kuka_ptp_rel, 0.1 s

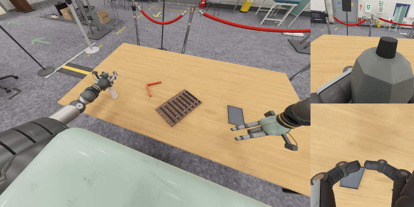R joints 126 63 -136 117 -72 8 28, 447 -372 131, 0 0 -100, -35 94 0, 5, tips 0 -12 129, 23 102 129, 0 11 130, -23 102 129. L joints -32 53 13 106 10 7 143, 573 504 165, 100 -7 0, -7 -100 0, 0, tips 0 7 141, 23 34 50, 0 19 74, -23 35 50. Torso joints 681. Base. Head 20 55. Camera 120 25 637, 54 20 -82, 35 -94 0

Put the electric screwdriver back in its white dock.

R: GRIP(5.6)
L: PTP_REL {A1 0.05, A2 0.00, A3 -0.03, A4 -0.03, A5 -0.02, A6 -0.01, A7 0.00}
L: SET_thumb({thumb_x 0.0, thumb_y 23.3, thumb_z 0.6})
L: SET_index({index_x 0.0, index_y -23.6, index_z 44.4})
L: SET_middle({middle_x 0.0, middle_y -17.9, middle_z 45.7})
L: SET_ring({ring_x 0.0, ring_y -22.9, ring_z 44.3})
